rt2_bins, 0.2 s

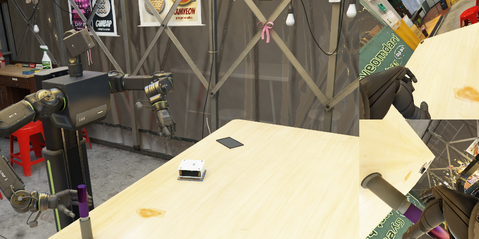R 480 -424 133, 97 16 -16, -17 98 -6, 80, tips 13 -7 104, 18 85 105, 3 85 105, -11 86 103, -24 85 87. L 602 -71 295, 0 0 -100, -86 51 0, 31, tips 13 -9 91, 13 -69 92, 5 -37 63, -8 -33 55, -18 -33 50. Base. Camera 1455 -1193 837, -54 78 -31, 83 56 -5

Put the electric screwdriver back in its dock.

0 110 126 127 128 128 128 2 128 128 128 128 128 128 128 128 128 128 128 128 128 128 128 128 128 128 128 128 128 157 128 128 128 128 128 128 128 128 128 128 128 128 128 128 128 128 128 128
